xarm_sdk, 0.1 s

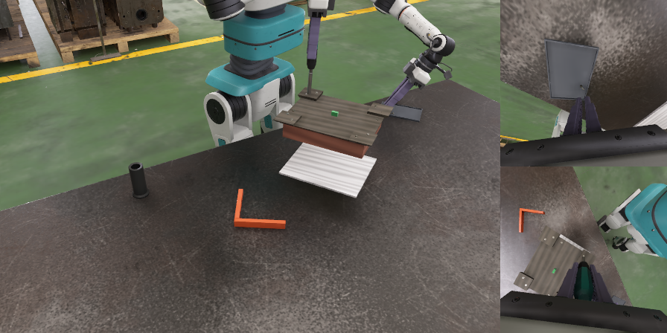R 347 -142 327, -2 -1 -100, -63 78 0, 27. L 434 242 44, -40 -31 -86, 60 -80 1, 8. Base. Camera 1045 -1125 802, -56 58 -59, 72 69 0
right.set_servo_cartesian([347.2, -142.3, 326.8, 179.9, -1.5, -141.2])
right.set_gripper_position(178)
left.set_servo_cartesian([434.2, 241.7, 43.8, 179.7, 30.2, 36.9])
left.set_gripper_position(53)
base.move(0.0, 0.0, 0.0)

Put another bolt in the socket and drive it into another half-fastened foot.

right.set_servo_cartesian([344.3, -145.0, 327.8, 179.8, -1.5, -141.3])
right.set_gripper_position(0)
left.set_servo_cartesian([434.1, 242.0, 43.6, 179.6, 30.1, 36.9])
left.set_gripper_position(60)
base.move(0.0, -0.1, 0.0)
